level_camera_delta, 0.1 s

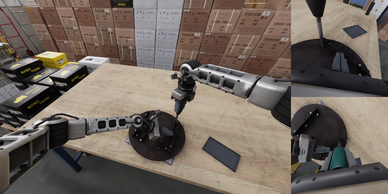R 170 406 401, 0 100 0, 79 0 61, 36. L 127 525 333, 84 54 5, 6 1 -100, 0. Base. Head 11 40. Camera 574, 0 64 77, 100 0 0

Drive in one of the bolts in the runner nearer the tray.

R500504501500500500490 L499503500500500501505
